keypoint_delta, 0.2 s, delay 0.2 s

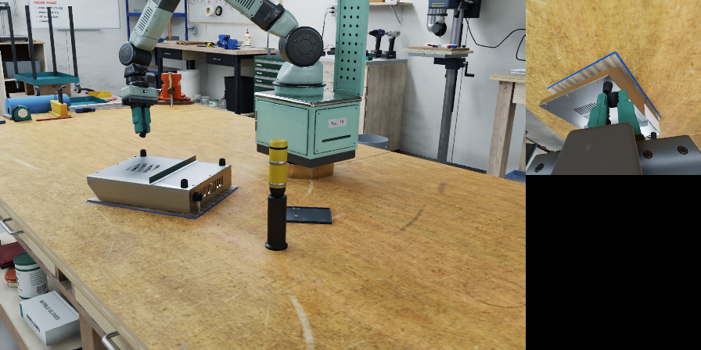R -353 317 1513, 12 93 -36, 69 18 70, 16. Camera 1217, 0 29 96, 100 -1 0

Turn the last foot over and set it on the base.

R448513426538483480521475455
